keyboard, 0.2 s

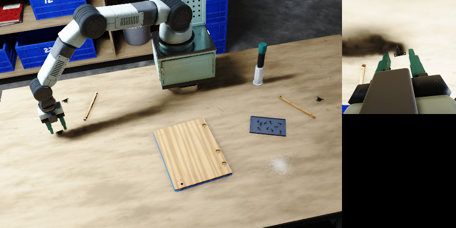R -559 1133 1063, 1 100 0, -92 1 -40, 46. Camera 1173, -5 71 70, 100 6 0

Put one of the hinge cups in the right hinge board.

> f5 w2 q1
